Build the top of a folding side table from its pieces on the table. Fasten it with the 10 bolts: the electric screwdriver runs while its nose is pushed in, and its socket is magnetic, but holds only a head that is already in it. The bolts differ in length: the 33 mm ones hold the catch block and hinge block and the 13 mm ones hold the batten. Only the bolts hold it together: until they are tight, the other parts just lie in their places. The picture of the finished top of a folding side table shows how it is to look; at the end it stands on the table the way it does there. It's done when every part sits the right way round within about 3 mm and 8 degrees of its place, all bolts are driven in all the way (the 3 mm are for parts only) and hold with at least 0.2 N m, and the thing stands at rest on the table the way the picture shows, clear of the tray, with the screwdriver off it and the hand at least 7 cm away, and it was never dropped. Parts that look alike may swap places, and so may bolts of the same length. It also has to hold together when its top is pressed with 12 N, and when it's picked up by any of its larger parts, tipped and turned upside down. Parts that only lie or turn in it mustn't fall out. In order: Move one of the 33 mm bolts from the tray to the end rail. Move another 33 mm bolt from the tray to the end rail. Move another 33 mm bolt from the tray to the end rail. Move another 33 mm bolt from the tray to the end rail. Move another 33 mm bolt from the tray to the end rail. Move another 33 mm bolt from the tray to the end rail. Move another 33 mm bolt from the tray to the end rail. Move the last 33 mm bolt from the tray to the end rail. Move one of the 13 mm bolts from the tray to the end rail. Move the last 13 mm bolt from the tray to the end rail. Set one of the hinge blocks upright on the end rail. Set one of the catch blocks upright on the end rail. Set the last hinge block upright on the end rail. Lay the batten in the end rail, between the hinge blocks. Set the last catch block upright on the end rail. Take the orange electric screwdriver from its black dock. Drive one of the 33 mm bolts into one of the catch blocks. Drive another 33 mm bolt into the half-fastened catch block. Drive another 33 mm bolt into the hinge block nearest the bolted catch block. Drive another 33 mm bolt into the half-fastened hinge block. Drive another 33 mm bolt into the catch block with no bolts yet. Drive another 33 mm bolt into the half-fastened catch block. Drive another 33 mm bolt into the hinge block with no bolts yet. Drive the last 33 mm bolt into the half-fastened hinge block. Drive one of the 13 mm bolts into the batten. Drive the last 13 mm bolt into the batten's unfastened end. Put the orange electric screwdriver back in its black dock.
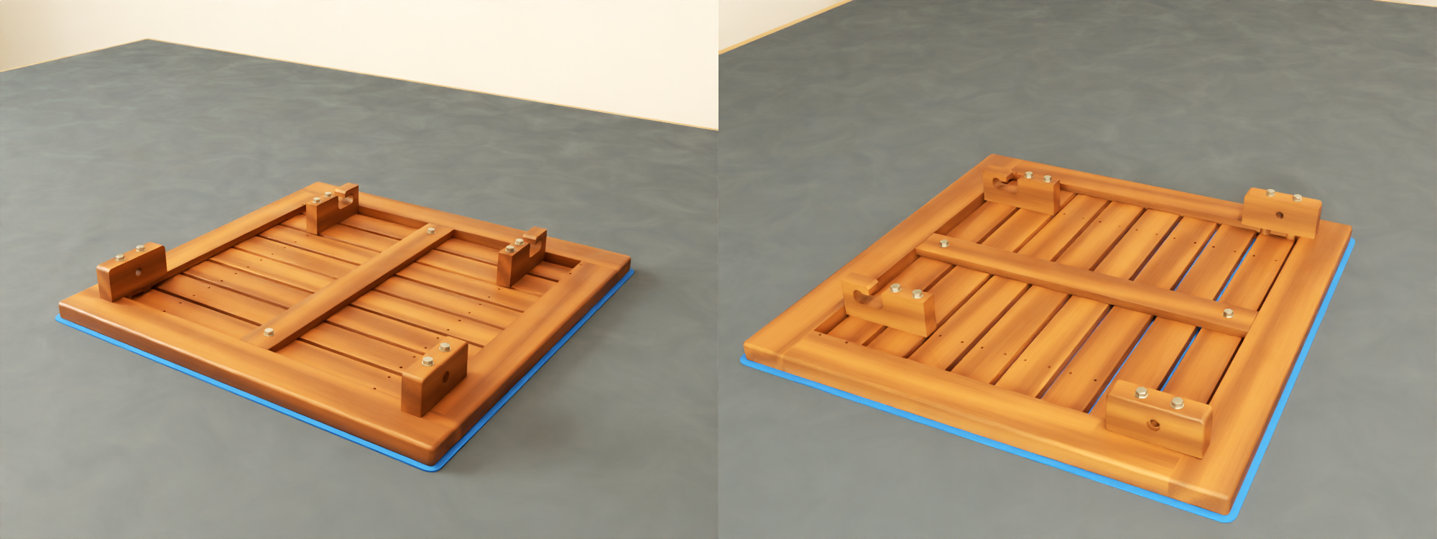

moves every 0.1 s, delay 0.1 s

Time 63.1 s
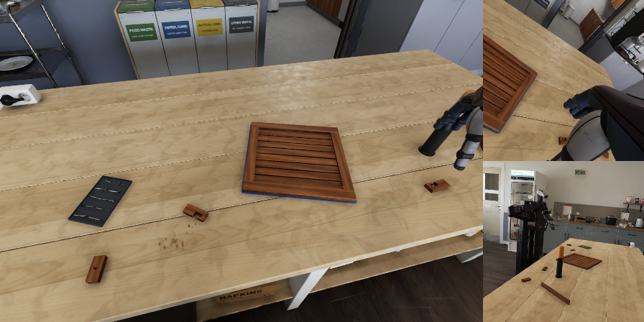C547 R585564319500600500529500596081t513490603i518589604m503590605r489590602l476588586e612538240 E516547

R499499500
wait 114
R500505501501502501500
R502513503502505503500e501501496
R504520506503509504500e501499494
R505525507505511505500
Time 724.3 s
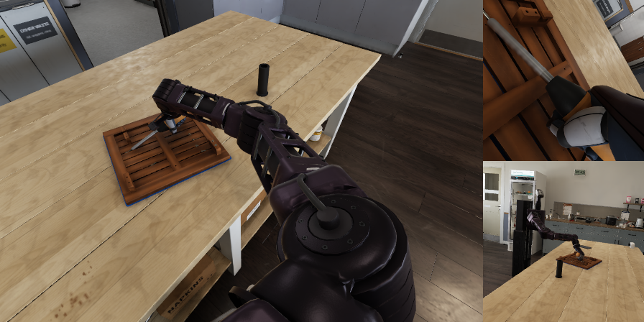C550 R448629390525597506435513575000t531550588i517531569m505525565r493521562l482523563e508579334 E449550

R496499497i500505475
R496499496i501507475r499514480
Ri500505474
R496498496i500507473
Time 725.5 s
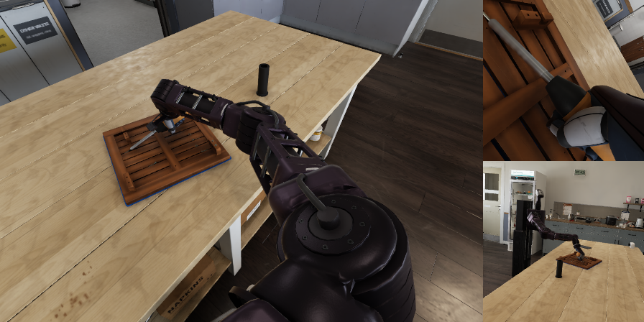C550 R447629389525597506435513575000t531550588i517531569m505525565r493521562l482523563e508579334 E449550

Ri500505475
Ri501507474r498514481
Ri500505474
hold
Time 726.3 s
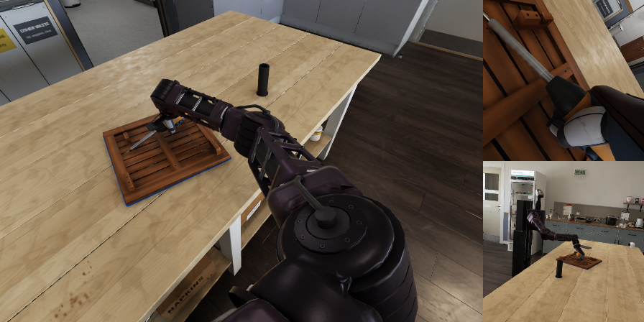C550 R447629389525597506435513575000t531550588i517531569m505525565r493521562l482523563e507581333 E449550

Ri500505474
Ri500507473r499514481
R498499497i500505475
R501498499i500505474
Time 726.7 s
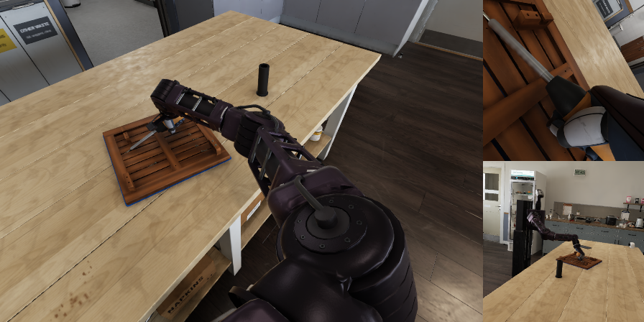C550 R447629389525597506435513575000t531550588i517531569m505525565r493521562l482523563e507581333 E449550

R503496500i500505475
R505495501i501507474
R506492502501499499500i500505474
R505486502502499499500i501507473
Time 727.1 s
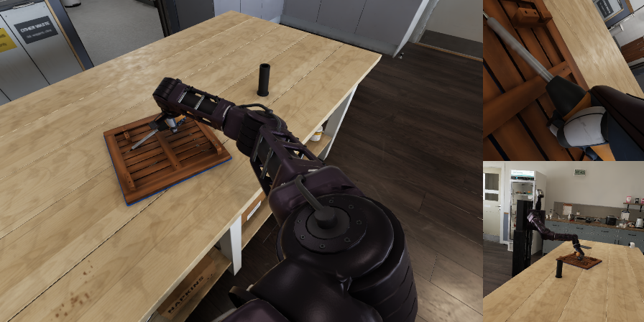C550 R449628390526596506435513575000t531550588i517531569m505525565r493521562l482523563e509580333 E449550

R503480502503498499500i500505475
R499473501506498498500i500505474
R496466500508497497500i500505475
R494460500511496495500i500505474
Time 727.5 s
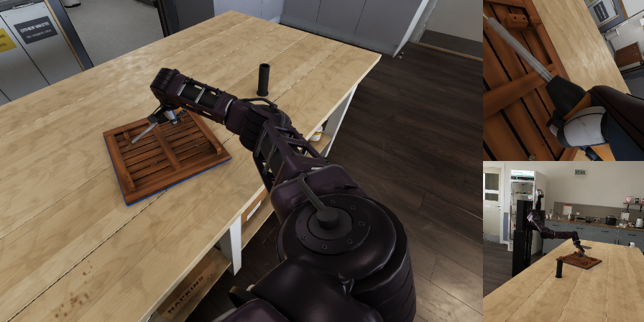C550 R450619392529595513433510574000t531550588i517531569m505525565r493521562l482523563e510578334 E449550

R492458501513495494500i500505475m500514482
R489463502514494494500i500507475r498514481
R487470502515493493500i500505474
R485474501515492492500i501507473
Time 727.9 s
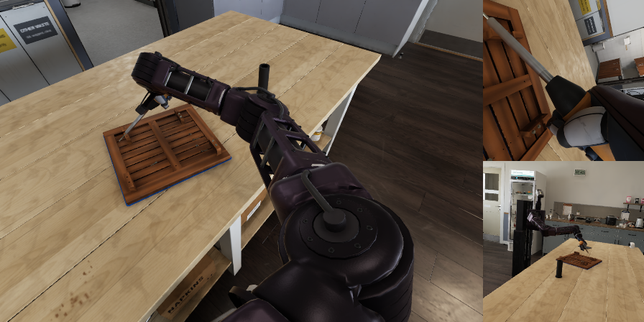C550 R445602394536586537427501569000t531550588i517531569m505525565r493521562l482523563e508572336 E449550

R484474501515491492500i500505475
R485474501515492492500i500505474
R486476500515492492500i500505475
R484478500514491492500i500505474
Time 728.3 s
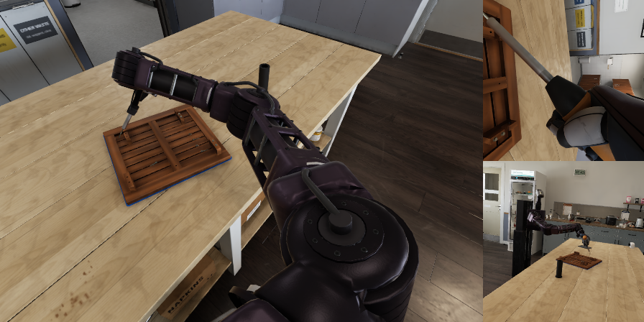C550 R440592396540573556420497560000t531550588i517531569m505525565r493521562l482523563e504570336 E449550

R482480499513490492500i500505475
R481482498513490492500i501507474
R480485497513490491500i500505474e490493499
R480487497511489490500
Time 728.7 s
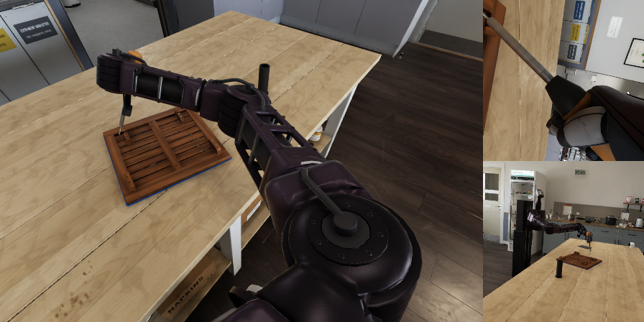C550 R431583397538552577411498546000t531550588i517531569m505525565r493521562l482523563e499567335 E449550

R479489496511488490500i500506475
R479490495511489491500i500505474
R479490496511489490500i500505475
R478490496511489490500i501507474
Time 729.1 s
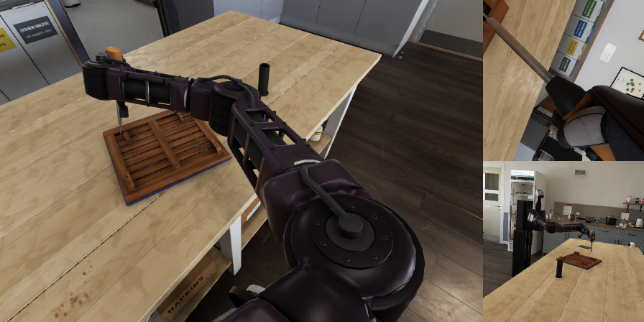C550 R422579396532535588406505533000t531550588i517531569m505525565r493521562l482523563e495565335 E449550

R480491496510489491500i500505474
R481493495508489491500i500505475
R484496495507491492500i500505474
R487499495505493494500i500505475
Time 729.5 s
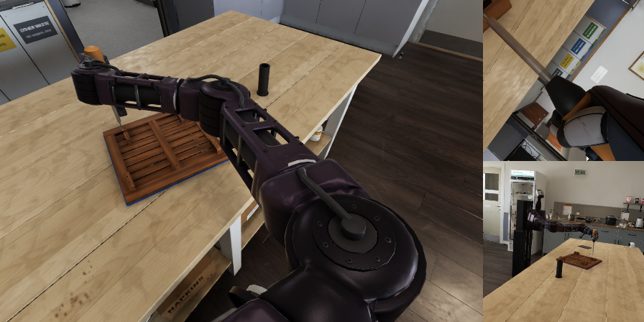C550 R413576395522517596403515519000t531550588i517531569m505525565r493521562l482523563e491564333 E449550

R491502495503495495500i500505474
R495505496501497497500i500505475
R499506497i500505474
R500503498i500505475
